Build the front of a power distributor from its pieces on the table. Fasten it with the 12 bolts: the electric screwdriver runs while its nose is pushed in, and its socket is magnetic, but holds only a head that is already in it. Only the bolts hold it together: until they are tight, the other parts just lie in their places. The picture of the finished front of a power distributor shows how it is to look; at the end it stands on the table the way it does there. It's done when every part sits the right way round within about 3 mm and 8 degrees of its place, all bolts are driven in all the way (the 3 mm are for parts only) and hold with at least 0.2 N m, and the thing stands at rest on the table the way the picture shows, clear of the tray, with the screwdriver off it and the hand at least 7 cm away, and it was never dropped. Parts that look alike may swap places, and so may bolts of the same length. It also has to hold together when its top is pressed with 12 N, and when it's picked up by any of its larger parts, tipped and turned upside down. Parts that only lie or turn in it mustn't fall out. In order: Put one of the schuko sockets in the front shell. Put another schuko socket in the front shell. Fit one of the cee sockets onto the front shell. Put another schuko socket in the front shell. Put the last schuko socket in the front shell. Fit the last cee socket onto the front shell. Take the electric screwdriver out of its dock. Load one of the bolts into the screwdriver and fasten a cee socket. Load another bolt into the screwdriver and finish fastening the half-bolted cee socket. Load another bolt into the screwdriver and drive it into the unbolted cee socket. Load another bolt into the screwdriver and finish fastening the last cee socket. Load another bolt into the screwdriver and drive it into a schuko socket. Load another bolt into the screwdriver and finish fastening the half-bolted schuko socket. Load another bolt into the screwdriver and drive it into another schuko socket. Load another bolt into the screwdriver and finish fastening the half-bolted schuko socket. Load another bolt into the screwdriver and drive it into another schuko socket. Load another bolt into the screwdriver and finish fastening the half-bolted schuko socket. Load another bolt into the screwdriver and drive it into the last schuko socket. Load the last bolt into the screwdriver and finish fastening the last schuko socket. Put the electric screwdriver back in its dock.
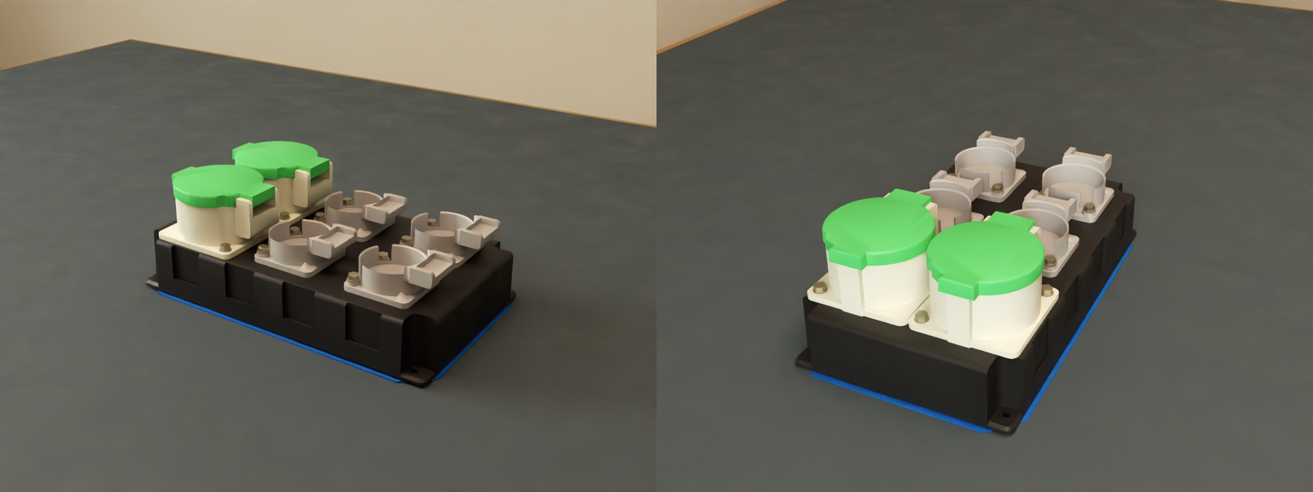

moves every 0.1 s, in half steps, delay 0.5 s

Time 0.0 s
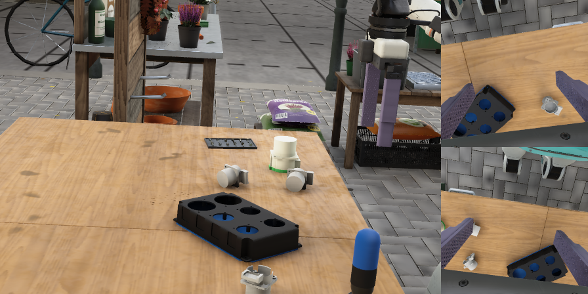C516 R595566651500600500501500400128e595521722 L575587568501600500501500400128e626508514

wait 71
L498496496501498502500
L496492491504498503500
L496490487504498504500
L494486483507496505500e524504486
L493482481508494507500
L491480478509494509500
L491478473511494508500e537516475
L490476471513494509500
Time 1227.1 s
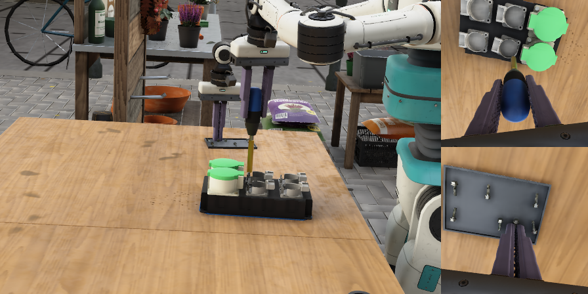C516 R507654792500600503402500482003e578561791 L525605670497599511405500469036e550547592

hold
hold
L499498498
hold
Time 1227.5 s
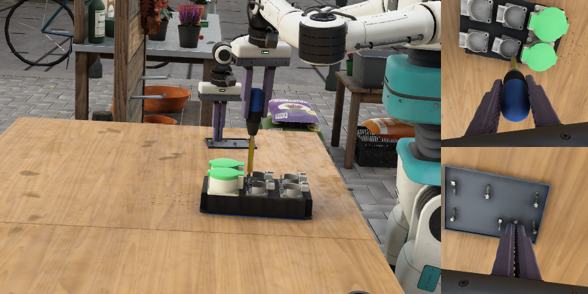C516 R507654792500600503402500482003e578561791 L525605670497599511405501469036e550548591

L497496499
L497496499
hold
hold
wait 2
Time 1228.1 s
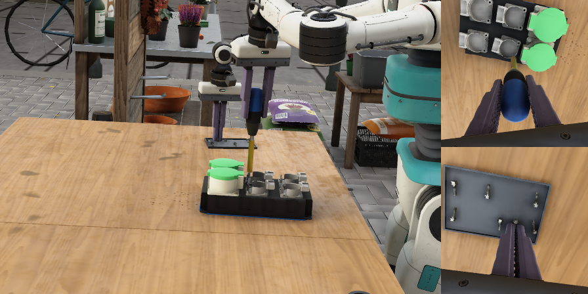C516 R507654792500600503402500482003e578561791 L525605670497599511405501469036e550548591

hold
hold
hold
hold
hold
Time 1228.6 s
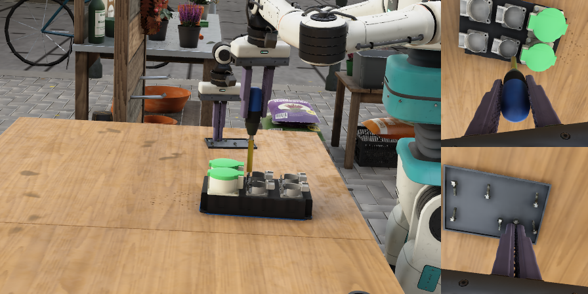C516 R507654792500600503402500482003e578561791 L525605670497599511405501469036e550548591

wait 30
L499498498
hold
L499500498
hold
hold
hold
hold
hold
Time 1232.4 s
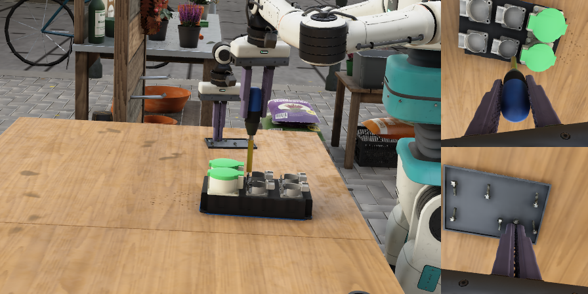C516 R507654792500600503402500482003e578561791 L525605669497599511405501469036e550548591

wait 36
L500504500
L503512501
L503516501
L504518500500502500500
L504518500
hold
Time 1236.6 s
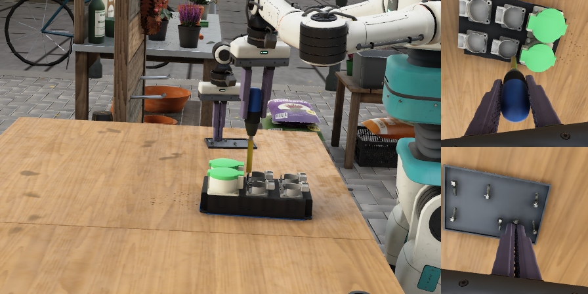C516 R507654792500600503402500482003e578561791 L525605669497599511405501469036e551548591

hold
hold
hold
L502516499
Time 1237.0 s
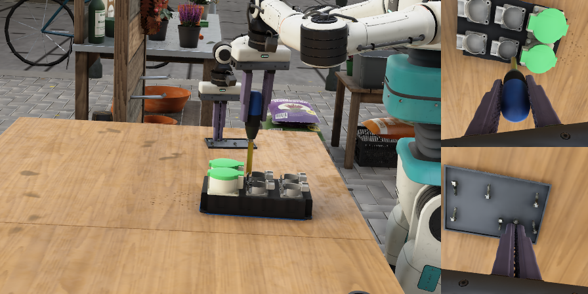C516 R507654792500600503402500482003e578561791 L525607669496599511405500470036e551549591

hold
hold
hold
hold
